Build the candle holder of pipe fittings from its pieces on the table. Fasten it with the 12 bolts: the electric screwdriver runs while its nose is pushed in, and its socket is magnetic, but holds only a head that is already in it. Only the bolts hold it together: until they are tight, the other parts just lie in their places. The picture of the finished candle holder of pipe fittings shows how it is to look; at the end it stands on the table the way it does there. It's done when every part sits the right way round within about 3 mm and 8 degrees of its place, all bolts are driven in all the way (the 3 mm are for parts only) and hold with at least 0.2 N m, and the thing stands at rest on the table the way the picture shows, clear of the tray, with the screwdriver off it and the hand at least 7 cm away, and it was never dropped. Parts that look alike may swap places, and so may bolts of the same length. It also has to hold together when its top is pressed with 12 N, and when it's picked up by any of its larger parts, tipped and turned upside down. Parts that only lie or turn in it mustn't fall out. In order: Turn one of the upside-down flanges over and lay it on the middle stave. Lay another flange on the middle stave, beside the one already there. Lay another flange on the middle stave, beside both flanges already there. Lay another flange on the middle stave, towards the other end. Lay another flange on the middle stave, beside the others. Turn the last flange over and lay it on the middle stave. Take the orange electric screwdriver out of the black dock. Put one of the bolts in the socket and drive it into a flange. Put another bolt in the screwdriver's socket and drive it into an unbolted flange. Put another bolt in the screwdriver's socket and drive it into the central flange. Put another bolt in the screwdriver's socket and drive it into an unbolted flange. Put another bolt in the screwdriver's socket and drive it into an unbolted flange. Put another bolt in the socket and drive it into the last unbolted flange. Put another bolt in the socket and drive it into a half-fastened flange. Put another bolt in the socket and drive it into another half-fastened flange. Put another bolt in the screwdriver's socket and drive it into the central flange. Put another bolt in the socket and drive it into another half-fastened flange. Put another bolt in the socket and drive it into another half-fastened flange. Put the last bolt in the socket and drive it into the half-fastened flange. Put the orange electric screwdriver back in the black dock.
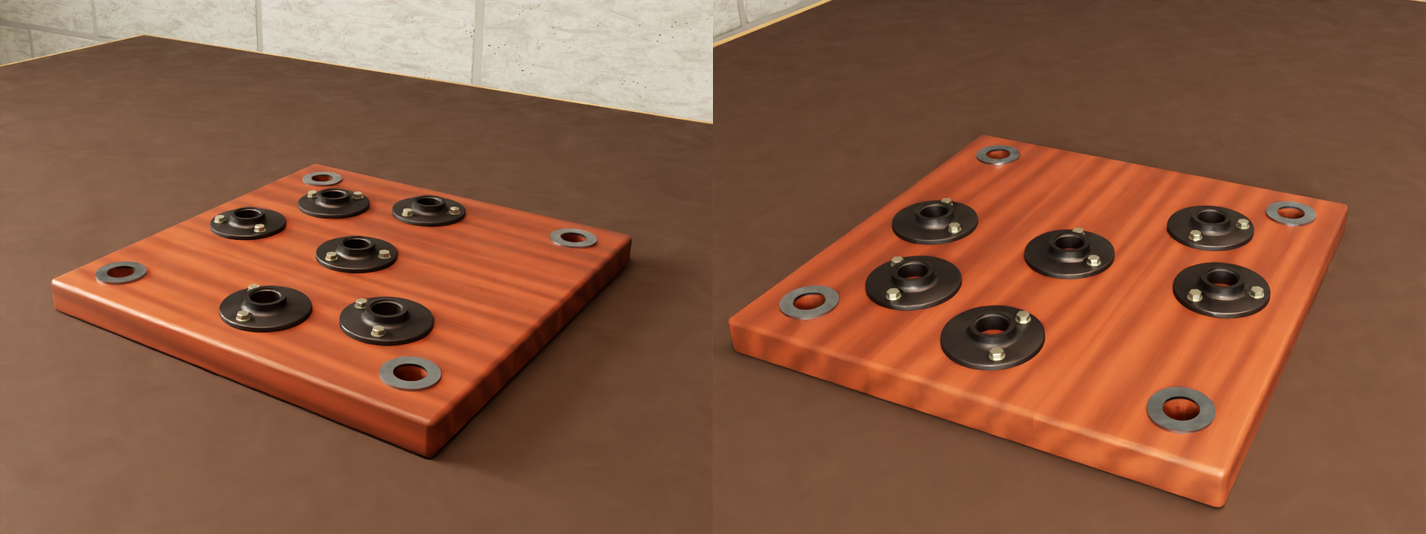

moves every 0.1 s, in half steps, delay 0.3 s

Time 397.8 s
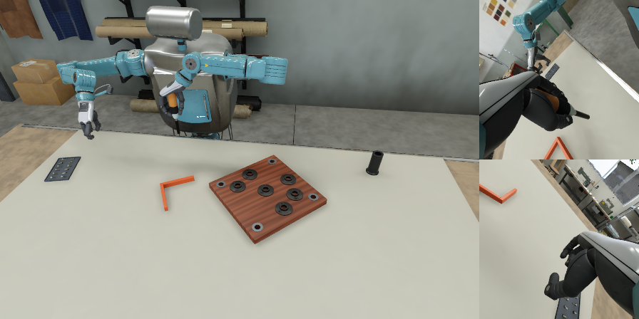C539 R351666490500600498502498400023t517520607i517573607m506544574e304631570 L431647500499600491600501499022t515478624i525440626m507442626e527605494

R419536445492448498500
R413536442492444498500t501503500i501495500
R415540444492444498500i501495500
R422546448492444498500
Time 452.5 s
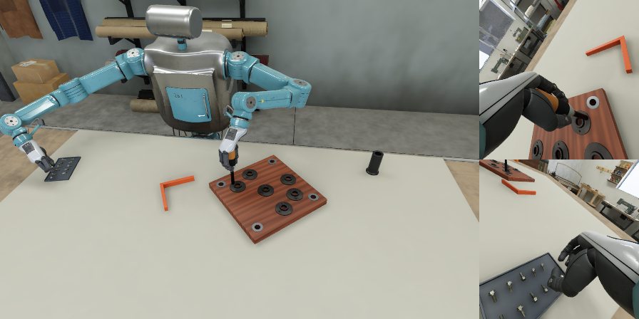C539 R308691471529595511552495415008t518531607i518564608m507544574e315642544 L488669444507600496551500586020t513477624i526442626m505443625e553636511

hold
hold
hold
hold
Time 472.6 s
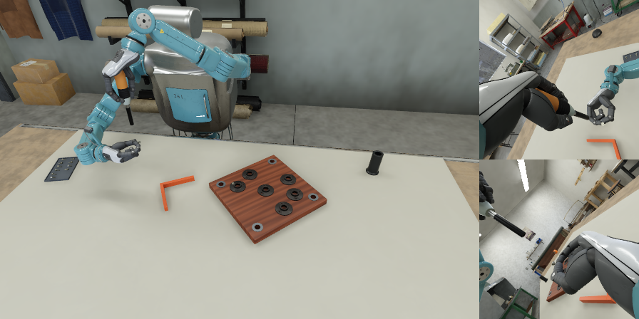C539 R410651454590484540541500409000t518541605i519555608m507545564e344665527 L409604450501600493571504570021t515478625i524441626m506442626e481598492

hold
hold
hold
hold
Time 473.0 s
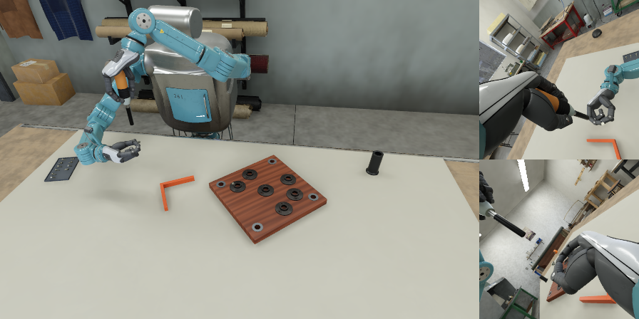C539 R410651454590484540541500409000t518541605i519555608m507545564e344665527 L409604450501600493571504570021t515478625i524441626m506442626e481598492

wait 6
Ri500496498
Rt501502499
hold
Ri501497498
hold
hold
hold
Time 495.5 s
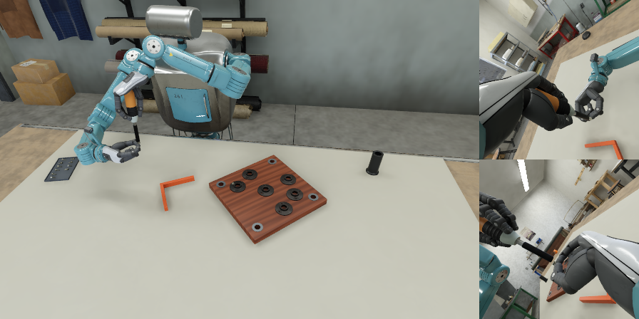C539 R410651454590484540541500409000t518541606i519554608m507545564e344665527 L409623455500599483580510560021t515478625i524441626m506443626e492611486

hold
hold
hold
hold
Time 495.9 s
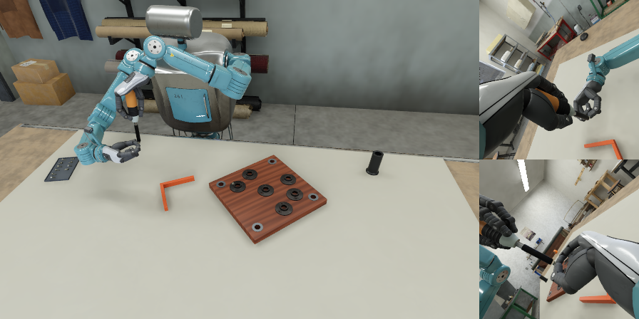C539 R410651454590484540541500409000t518541606i519554608m507545564e344665527 L410623455499599483581510558021t515478625i524441626m506443626e493612486

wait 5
L500500500
L498502499
L498504499
L499502502500496500500
L499502502500490500500
L500500500502486501500
Rt501503498 L499498497501486503500
L501498498502490501500
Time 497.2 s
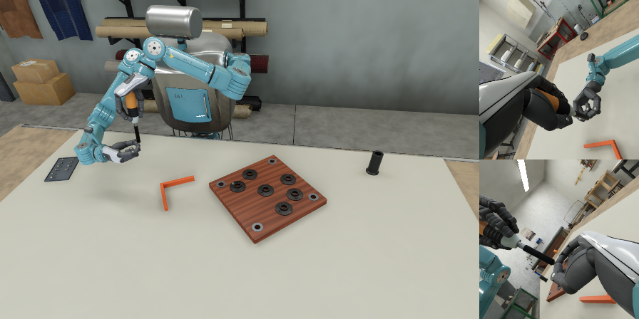C539 R410651454590484540541500409000t518541606i519554608m507545564e344665527 L409624455500599483580510559021t515478625i524441626m506443626e493612486

L502498501500498500500
L502498501498508499500
L502498501498516499500
L501498503498518499500
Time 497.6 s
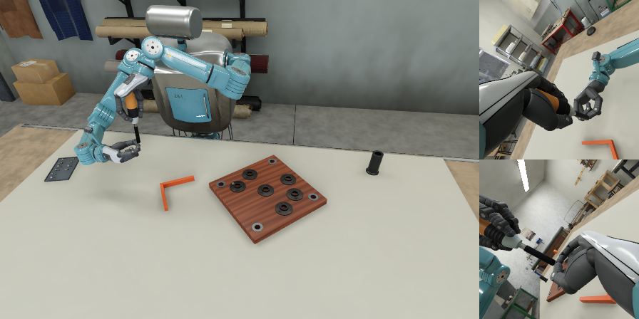C539 R410651454590484540541500409000t518541606i519555608m507545564e344665527 L409624455500599484574510566021t515478625i524441626m506443626e492611486

L501498504498518499500
L499498504499518497500
L497498501499516497500
L498498499498510499500
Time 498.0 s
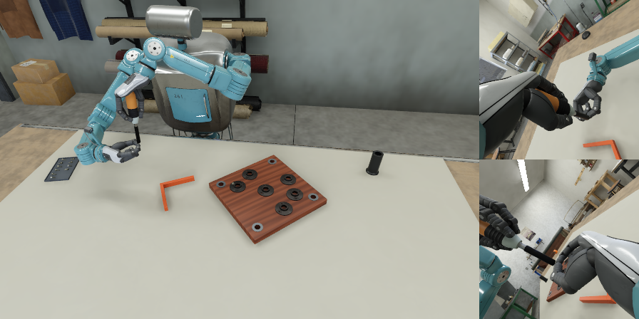C539 R410651454590484540541500409000t519541606i519554608m507545564e344665527 L410624455499599483580511559021t515478625i524441626m506443626e493613486

L500500500500502500500
L502500501502494501500
L502498501502486501500
L500500500500486500500
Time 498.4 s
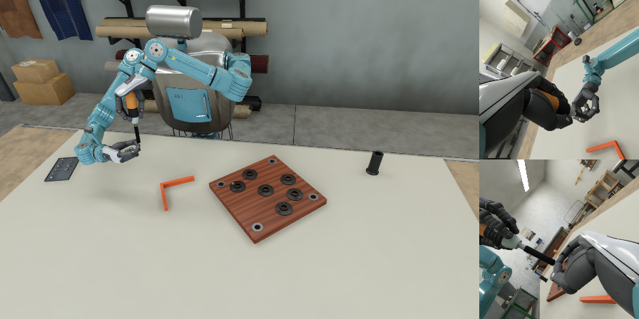C539 R410651454590484540541500409000t519541606i519554608m507545564e344665527 L409624455498598482586511550021t515478625i524441626m506443626e494614486

R500498500 L500500500500490500500
hold
L500496500
L500490500501498498500
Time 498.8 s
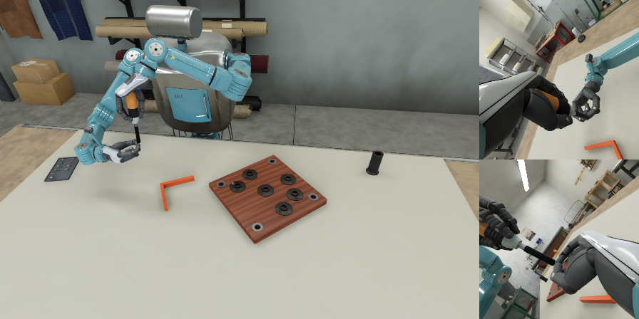C539 R410651454590484540541500409000t518541606i519554608m507545564e344665527 L409624455499598483582511556021t515478625i524441626m506443626e493613486

L500484500
L501480496500500500500
L500478492
L500482487
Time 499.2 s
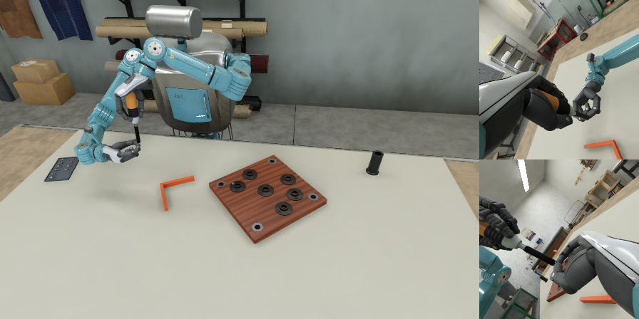C539 R410651454590484540541500409000t519541606i519554608m507545564e344665527 L409624455500599483581510558021t515478625i524441626m506443626e493612486

Rt499501500 L498488487
Rt499501500 L499494491
L501500504
L502502507
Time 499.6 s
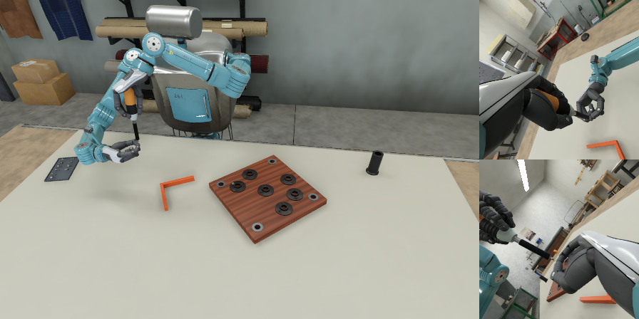C539 R410651454590484540541500409000t519542605i519553607m507545564e344665527 L410620454499599483580510558021t515478625i524441626m506443626e491610486

hold
hold
hold
hold
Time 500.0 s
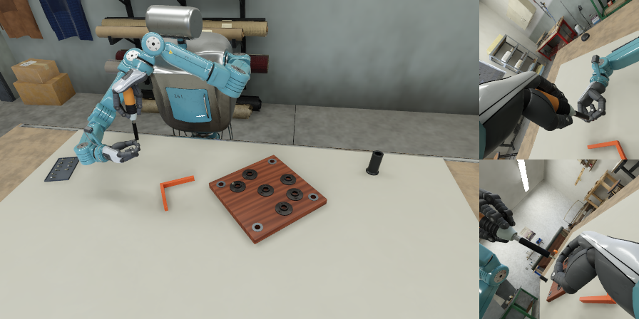C539 R410651454590484540541500409000t518542605i519553607m507545564e344665527 L409620453499599483581511558021t515478625i524441626m506443626e491610486

hold
hold
Lt502486498
hold
hold
Lt502486497
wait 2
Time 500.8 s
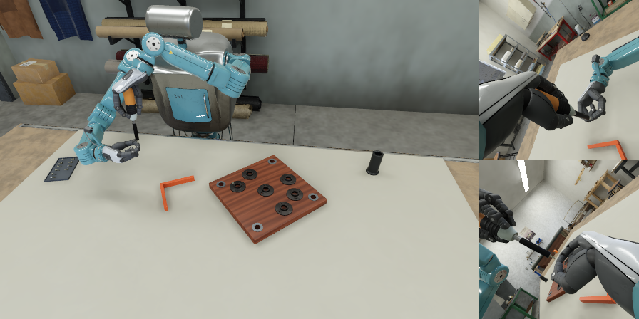C539 R410651454590484540541500409000t518542605i519553607m507545564e344665527 L410620453500599483581511558021t515478625i524441626m506443626e491610486

hold
hold
hold
Lt501486497
hold
hold
hold
Li498509497
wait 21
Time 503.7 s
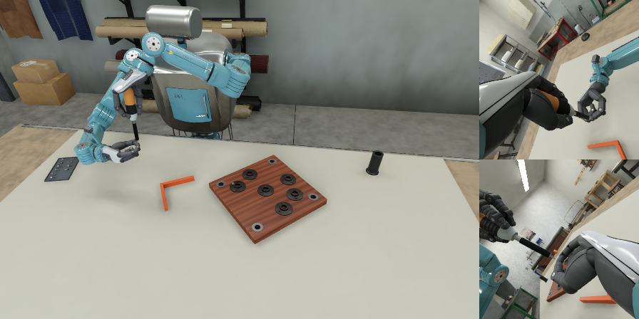C539 R410651454590484540541500409000t518542605i519553607m507545564e344665527 L410620453499599483581511558021t515478625i524441626m506443626e491610486

hold
hold
hold
hold
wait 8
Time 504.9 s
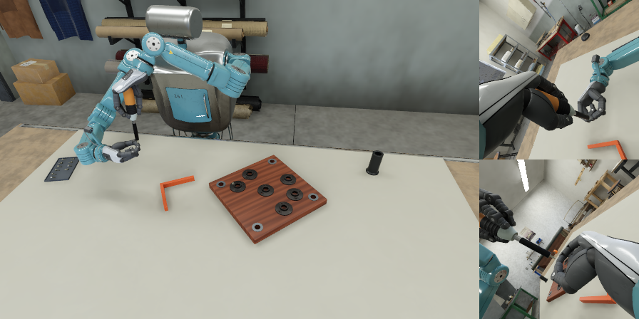C539 R410651454590484540541500409000t518542605i519553607m507545564e344665527 L410620453499599483581511558021t515478625i524441626m506443626e491610486

hold
hold
Li498508497
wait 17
Lm500505497
hold
hold
hold
hold
hold
hold
hold
hold
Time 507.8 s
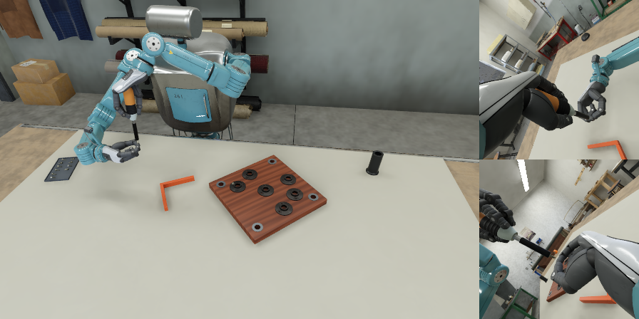C539 R410651454590484540541500409000t518542605i519553607m507545564e344665527 L410620453500599483581511558021t515478625i524441626m506442626e491610486

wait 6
Lt500486497
hold
hold
Lt501486497
hold
hold
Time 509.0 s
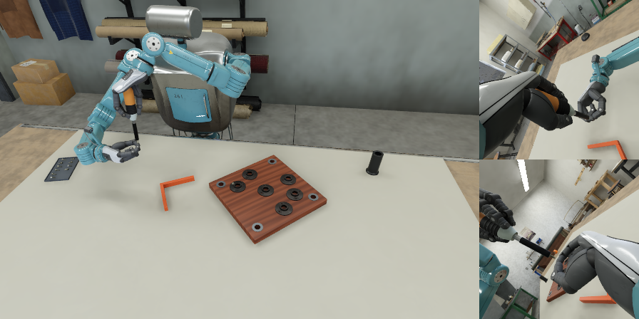C539 R410651454590484540541500409000t518542605i519553607m507545564e344665527 L410620453499599483581511558021t514478625i524441626m506442626e491610486

hold
hold
hold
Lt502486497
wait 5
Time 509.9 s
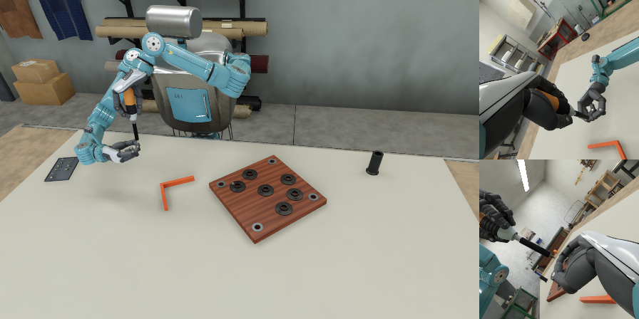C539 R410651454590484540541500409000t518542605i519553607m507545564e344665527 L410620453499599483581511558021t515478625i524441626m506442626e491610486

hold
hold
hold
hold
hold
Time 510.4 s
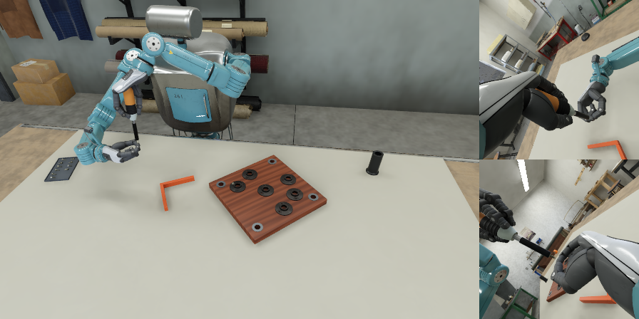C539 R410651454590484540541500409000t518542605i519553607m507545564e344665527 L410620453500599483581511558021t515478625i524441626m506442626e491610486

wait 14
Li499508498
hold
hold
hold
hold
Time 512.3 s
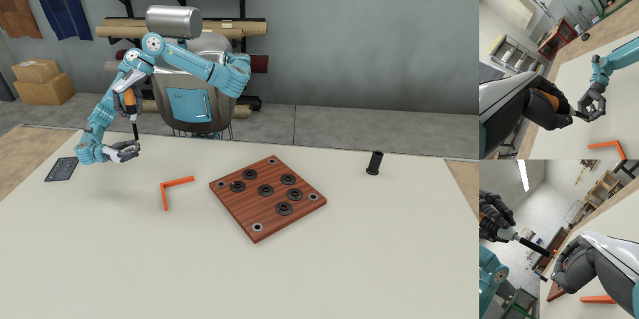C539 R410651454590484540541500409000t518542605i519553607m507545564e344665527 L410620453500599483581511558021t515478625i524441626m506442626e491610486

hold
Lm499505498
R493502502499500502500 L506500502
R484504503496500505500 L516506503502498501500
R467510506495500511500 L537514503503494499500i498508497m500505498
R449516509490500518500 L560524504503492499500
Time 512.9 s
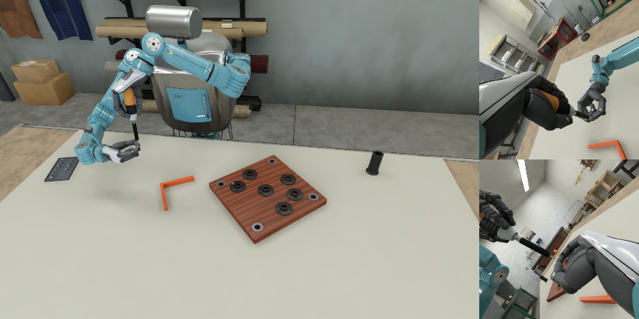C539 R410651454590484540541500409000t518542605i519553607m507545564e344665527 L410620453499599483581511558021t515478625i525441626m506442626e491610486

R428520515486500525500t500498500i500501499m500499503 L579532508503490499500
R412522519483498528500t500492502i499507500m499500506 L593536510504488499500
R404522518482498530500t500489502i499510501 L600540510505488497500
R404522518482498532500m500500504e455464517 L600540510505488497500e590528520
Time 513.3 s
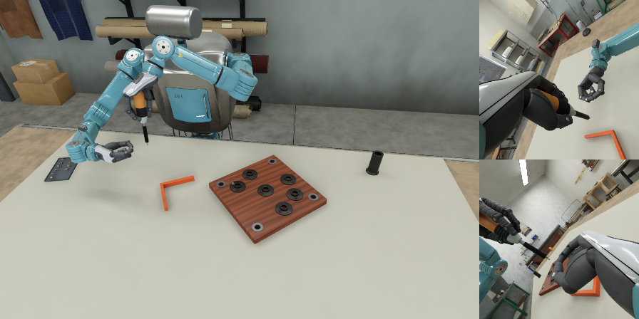C539 R401654456591496540540499409000t518542605i519553607m507545564e340664529 L419624454501599484578510562021t515478625i525441626m506442626e498613486

R404522520481498534500t499494500m500500502 L600540510505488497500
R404520520482500532500m500500502 L600540510504486499500
R404520518484500533500m500499504 L600540510504486499500
R404520520484498533500 L600538510505488497500
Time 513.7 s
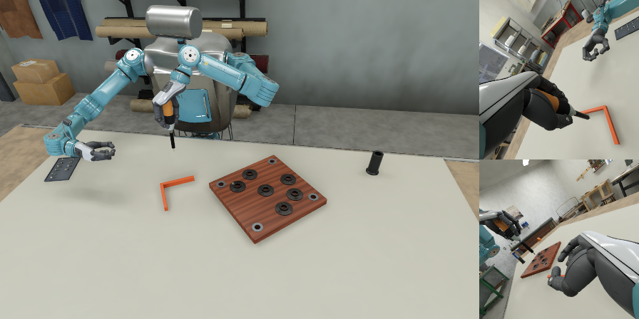C539 R381660461589522540542497409007t518532607i518563608m506544570e330658533 L440633456503599486572507569021t515478625i525441626m506442626e517621488

R405522523482498532500 L600538510505488497500t502486497
R405522523482498532500 L600540510505488497500
R406522521483498534500e473470521 L601540511506488500500e579510571
R406522519483500534500 L600538510504486499500
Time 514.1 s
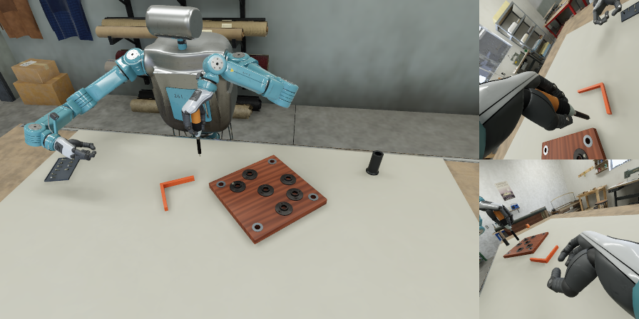C539 R360666465580548535542496410008t517530606i518564608m506543574e323652538 L462642458504599490565505576021t515478625i525441626m506442626e536627496

R404522520482500532500 L599538512504486499500
R405524523482498532500 L593540510504488499500
R409528522482498532500 L581542509504490499500
R415534517484500533500 L563542505503492499500
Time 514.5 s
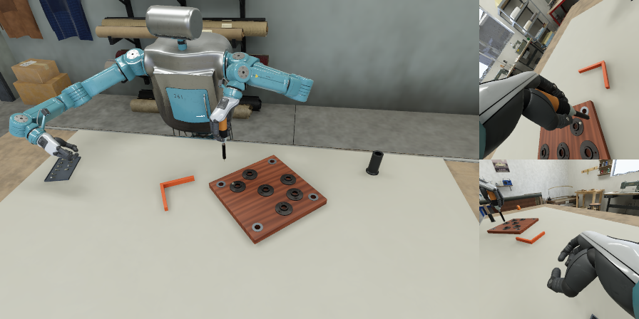C539 R339672470566570528544495410008t517530606i518564608m506543574e317646543 L484651460506600493557503582021t515478625i525441626m506442626e554630511

R424546516484500533500 L539536504503494499500
R432552517484500531500 L520528502
R448550513486500525500 L508518500
R463540510490500518500e492502520 L502510501
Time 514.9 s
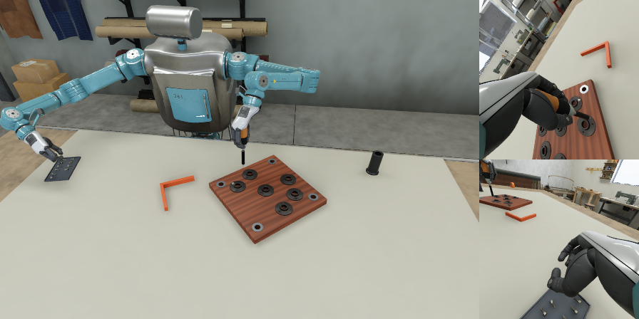C539 R319679474547587518546494411008t517530606i518564608m506543574e313644547 L500660461506600496551500586021t515478625i525441626m506443626e564630526

R479526506495500511500
R491512503496500507500
R497506501
hold
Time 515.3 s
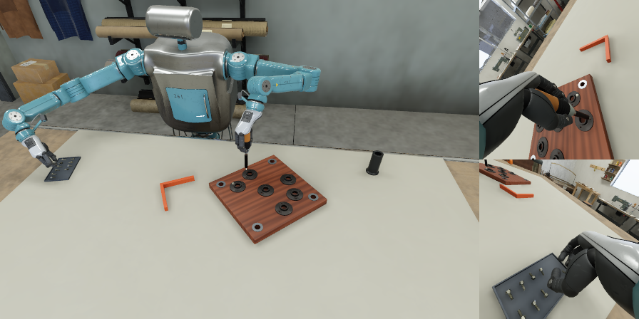C539 R308690476531594510547494412008t517530606i518564608m506543574e311645553 L501664462507600497551500586021t515478625i525441626m506443626e566629529

hold
hold
hold
hold
hold
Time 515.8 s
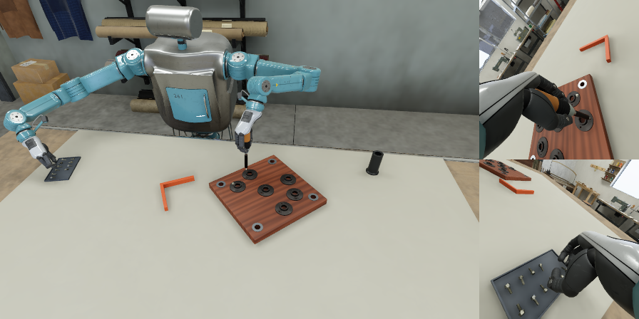C539 R307691477529595509547494412008t517530606i518564608m506543574e311645554 L501664462507600497551500586021t515478625i525441626m506443626e566629529

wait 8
Li497509497
hold
hold
hold
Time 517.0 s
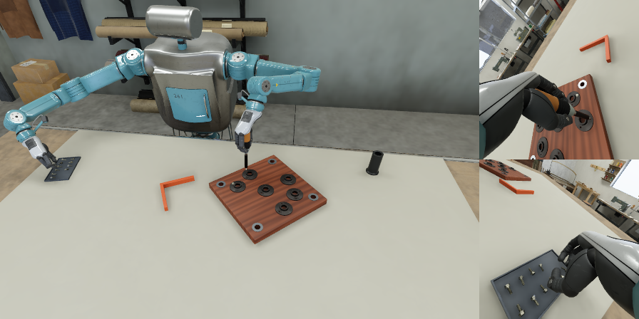C539 R307691477530595509547494412008t517530606i518564608m506543574e311645554 L501664462507600497551500586021t515478625i525441626m506443626e566629529

hold
hold
hold
hold
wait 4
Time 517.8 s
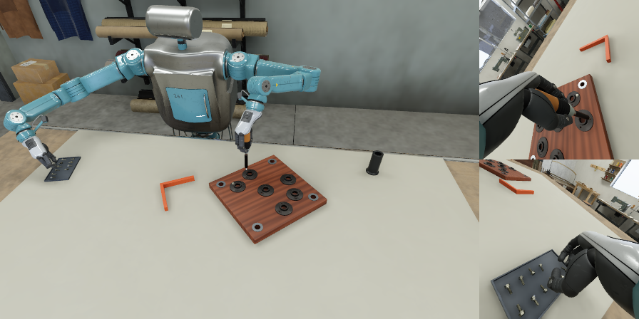C539 R307691477530595509547494412008t517530606i518564608m506543574e311645554 L501664462507600497551500586021t515478625i524441626m506443626e566629529

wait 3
L502500501
L502502501
L502506501t501486497
L502506501
L500508500
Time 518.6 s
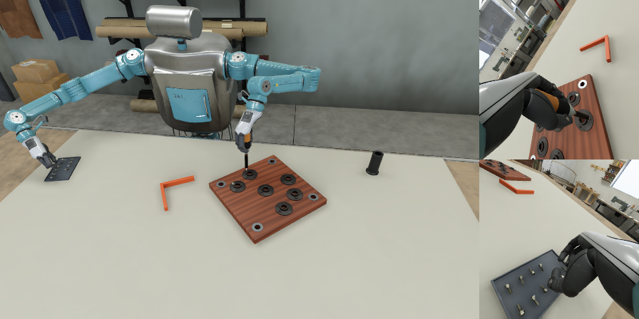C539 R307691477530595509547494412008t517530606i518564608m506543574e311645554 L501664462507600497551500586021t515478625i524441626m506443626e566629529

L500508500
L500498500i498508497m500504499
hold
hold
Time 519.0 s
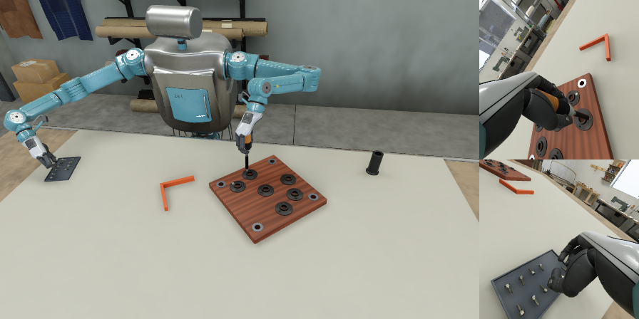C539 R307691477530595509547494412008t517530606i518564608m506543574e311645554 L502665462507600496551500586021t515478625i524441626m506443626e566629530

Lm500504498
hold
hold
hold
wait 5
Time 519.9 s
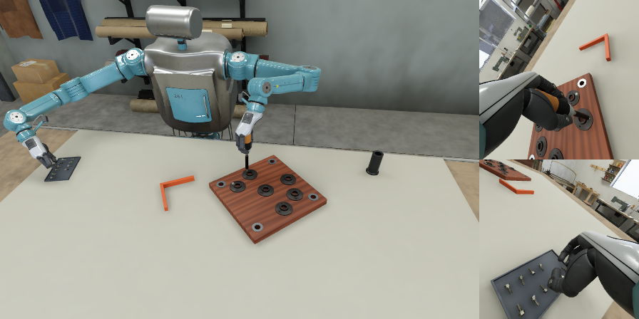C539 R307691477530595509547494412008t517530606i518564608m506543574e311645554 L502665462507600497551500586021t515478625i524441626m506442626e566629530

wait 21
Lt501486497
L498500499
L496502501i499508498m500505498
L496502501
L496502501
hold
hold
L498500499
hold
